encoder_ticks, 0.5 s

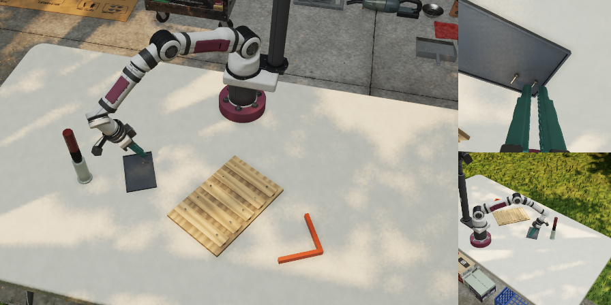R joints 42 63 66 -26 91 154, 314 -273 29, -30 29 -91, -69 -73 0, 8. Camera 1215 227 1241, -62 -14 -77, -23 97 1
2521,2762,2798,1751,3083,3803,8

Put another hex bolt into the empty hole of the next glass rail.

2518,2770,2797,1755,3073,3824,9
